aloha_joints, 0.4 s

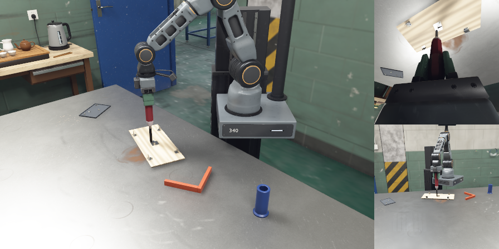R joints 75 15 115 0 50 2, 165 -384 963, 0 0 -100, 97 23 0, 28. Torso joints 480. Base. Camera 1337 -185 1477, -88 -4 -47, -4 100 -2
[1.303, 0.261, 1.999, -0.003, 0.877, 0.039, 0.30, 0.480, 0.000, 0.000, 0.000]

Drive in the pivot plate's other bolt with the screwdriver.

[1.306, 0.267, 2.002, 0.005, 0.867, 0.031, 0.00, 0.480, 0.000, 0.000, 0.000]
